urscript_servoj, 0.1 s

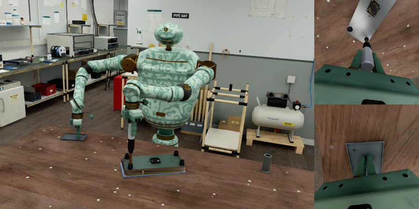R joints -1 83 -36 103 85 -59 99, 287 -493 775, 0 0 -100, 88 48 1, 6. L joints 79 -10 -55 44 96 -127 51, 573 -19 990, 0 0 -100, 63 78 0, 29. Torso joints 352. Base. Camera 1757 454 1515, -92 -27 -29, -30 95 5
servoj([-0.0214, 1.4474, -0.6216, 1.7962, 1.4915, -1.0311, 1.7331]) # right
rq_move(241) # right
servoj([1.3829, -0.1718, -0.9661, 0.7689, 1.6693, -2.2144, 0.8836]) # left
rq_move(187) # left
set_torso([0.352])
set_base([0.000, 0.000, 0.0000])

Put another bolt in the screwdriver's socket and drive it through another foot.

servoj([-0.0215, 1.4513, -0.6210, 1.7958, 1.4963, -1.0294, 1.7291]) # right
rq_move(255) # right
servoj([1.3775, -0.1707, -0.9687, 0.7676, 1.6602, -2.2044, 0.8754]) # left
rq_move(210) # left
